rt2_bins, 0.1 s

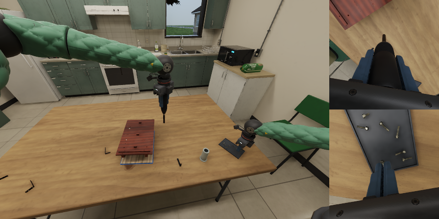R 524 -589 805, -2 3 -100, 41 -91 -4, 2. L 682 -102 1131, 0 1 -100, 65 -76 0, 36. Base. Camera 148 -20 1488, 79 -13 -60, -16 -99 0

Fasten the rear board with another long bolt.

0 132 140 138 138 133 143 255 128 120 123 128 128 128 255 128 128 128
